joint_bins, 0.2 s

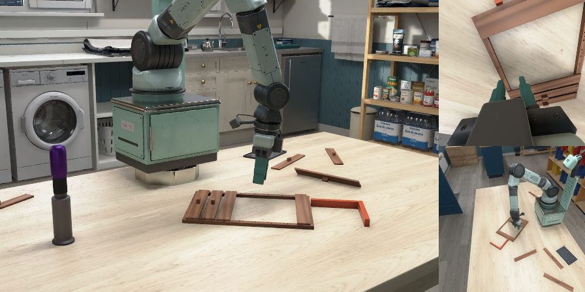R joints 1 50 23 126 -58 24 34, 334 78 827, -8 -7 -99, 63 -78 0, 32. Camera 1345 -839 1243, -77 59 -24, 61 79 1

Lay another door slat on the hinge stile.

110 131 134 120 135 133 148 87
